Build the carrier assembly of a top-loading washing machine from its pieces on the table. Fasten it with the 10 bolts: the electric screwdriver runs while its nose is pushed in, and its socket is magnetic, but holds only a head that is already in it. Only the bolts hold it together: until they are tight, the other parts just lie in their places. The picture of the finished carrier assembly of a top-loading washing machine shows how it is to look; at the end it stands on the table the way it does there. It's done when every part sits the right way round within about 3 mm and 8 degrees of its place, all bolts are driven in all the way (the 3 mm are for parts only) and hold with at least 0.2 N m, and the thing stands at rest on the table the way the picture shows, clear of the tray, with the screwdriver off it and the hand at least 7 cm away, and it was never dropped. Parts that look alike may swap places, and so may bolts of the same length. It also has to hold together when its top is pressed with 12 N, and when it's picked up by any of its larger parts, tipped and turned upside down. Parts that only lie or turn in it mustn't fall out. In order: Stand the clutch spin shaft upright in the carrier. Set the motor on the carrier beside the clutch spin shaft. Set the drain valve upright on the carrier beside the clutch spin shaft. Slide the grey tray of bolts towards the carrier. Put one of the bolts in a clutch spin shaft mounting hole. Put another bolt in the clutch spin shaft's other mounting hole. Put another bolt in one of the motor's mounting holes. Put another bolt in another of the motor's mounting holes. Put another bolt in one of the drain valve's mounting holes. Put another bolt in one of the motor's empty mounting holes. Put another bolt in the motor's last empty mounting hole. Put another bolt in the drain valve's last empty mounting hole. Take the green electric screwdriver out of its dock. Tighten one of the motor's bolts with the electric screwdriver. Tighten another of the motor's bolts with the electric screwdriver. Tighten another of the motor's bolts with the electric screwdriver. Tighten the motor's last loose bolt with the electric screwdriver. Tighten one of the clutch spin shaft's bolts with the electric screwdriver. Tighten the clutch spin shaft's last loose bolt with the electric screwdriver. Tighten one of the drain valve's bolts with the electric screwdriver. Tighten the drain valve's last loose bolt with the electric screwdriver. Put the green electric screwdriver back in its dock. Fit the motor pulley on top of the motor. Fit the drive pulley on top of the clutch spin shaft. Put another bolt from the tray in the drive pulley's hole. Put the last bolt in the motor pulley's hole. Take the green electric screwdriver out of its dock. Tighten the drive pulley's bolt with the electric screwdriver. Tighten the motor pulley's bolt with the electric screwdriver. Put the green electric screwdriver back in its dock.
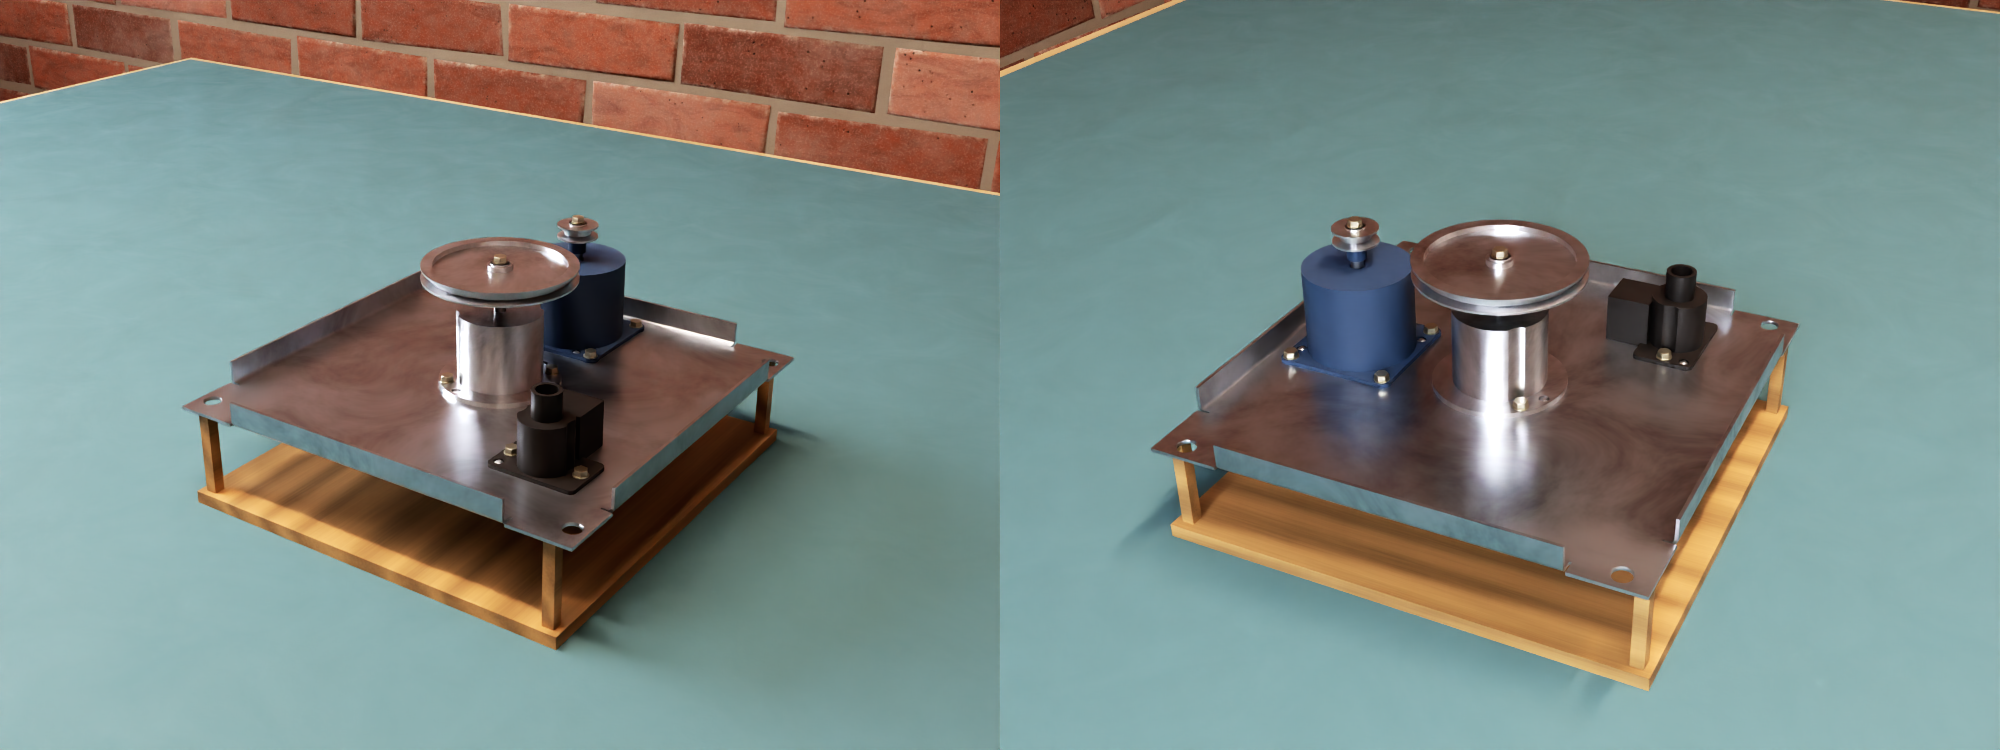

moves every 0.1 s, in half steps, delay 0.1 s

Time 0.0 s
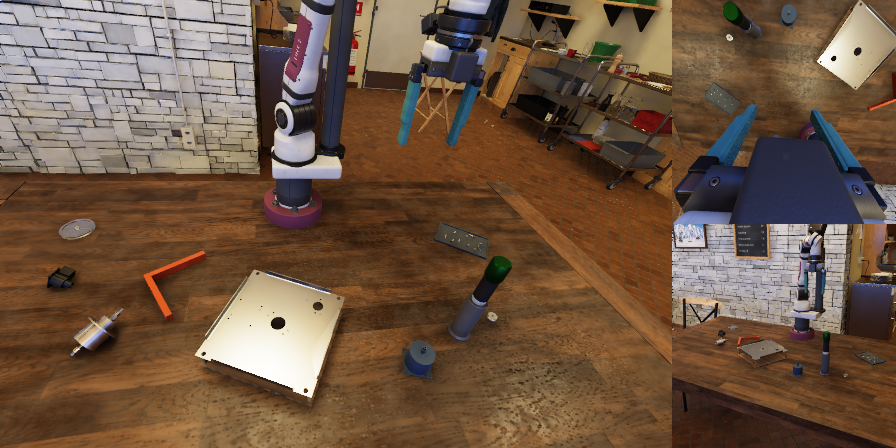C539 R544551374501600500402501482080

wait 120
R500500498500502500486
R497504493500506500500
R492510487500514500500
R483518469500530500500
R473528451500546502500
R461538435502560502500
